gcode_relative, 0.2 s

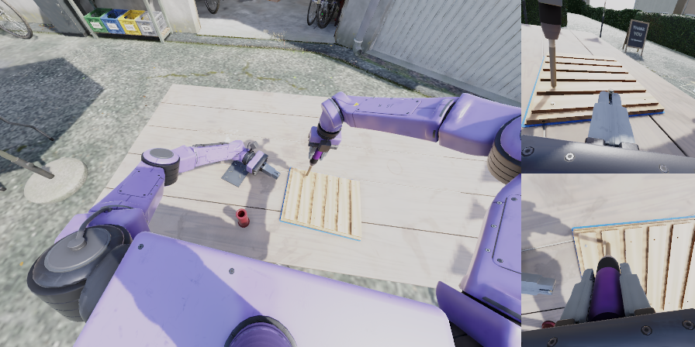R 546 -102 933, 0 0 -100, 7 -100 0, 31. L 484 32 834, -34 -93 -12, -94 35 0, 2. Base. Camera 117 15 1467, 49 11 -86, 22 -97 0

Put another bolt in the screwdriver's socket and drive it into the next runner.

T1 G91 G1 X-8.1 Y14.6 Z35.1 A0.0 B0.0 C0.0 S20.8
T2 G91 G1 X0.1 Y-0.6 Z0.1 A0.0 B0.0 C0.0 S0.0
